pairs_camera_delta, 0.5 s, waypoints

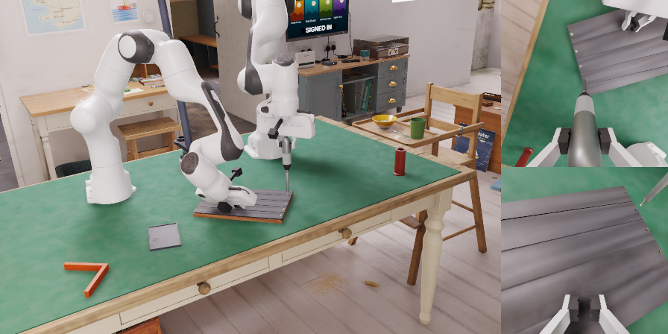R -40 130 1692, 51 51 69, 80 0 -60, 12. L 121 -78 1681, 5 92 38, -87 -14 47, 30. Camera 797, -5 -92 -38

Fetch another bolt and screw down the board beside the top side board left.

R: position x=+0 y=+2 z=+1 rotation rx=-0.1 ry=+0.0 rz=+0.0 | L: position x=+3 y=+8 z=+4 grip=-30
